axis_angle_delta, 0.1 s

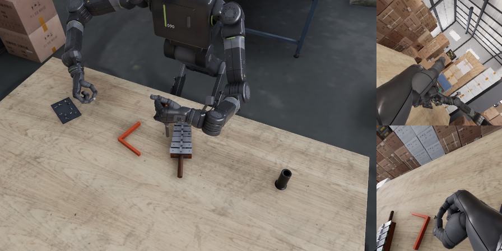R 494 -218 147, 1 89 -46, 97 -11 -20, 0, tips 18 38 106, 19 52 108, 7 45 64, -10 42 57, -22 42 52. L 519 117 335, -49 -87 8, -87 48 -10, 0, tips 66 -95 79, 21 -37 72, 5 -33 67, -11 -33 66, -30 -50 75. Base. Camera 1167 517 1083, -58 -25 -77, -40 91 1

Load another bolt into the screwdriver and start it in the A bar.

right position: -0.6 4.8 -0.2; rotation: 0.81 -0.06 0.58 10.3; thumb: 0.0 0.3 -0.1; index: 0.0 -0.3 -0.2; middle: 0.0 0.0 0.1; ring: 0.0 0.0 0.0; little: 0.0 0.0 0.0
left position: 0.0 0.0 0.0; rotation: 0.85 -0.52 0.00 0.3; thumb: -0.2 -0.1 0.0; index: 0.0 0.0 -0.4; middle: 0.0 -0.2 -0.3; ring: 0.0 -0.2 -0.3; little: 0.0 0.0 -0.1
base: 0.0 0.0 0.0
